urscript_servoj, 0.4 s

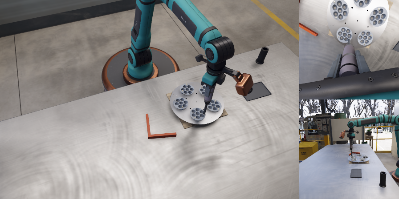R joints -29 8 89 1 81 -25, 661 334 208, 2 2 -100, -81 59 0, 32. Base. Camera 1384 87 1046, -63 -1 -78, -2 100 0
servoj([-0.5039, 0.1437, 1.5585, 0.0094, 1.4166, -0.4345])
rq_move(180)
set_base([0.000, 0.000, 0.0000])

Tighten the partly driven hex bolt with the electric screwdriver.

servoj([-0.5044, 0.1455, 1.5647, 0.0071, 1.4121, -0.4336])
rq_move(254)
set_base([0.000, 0.000, -0.0001])
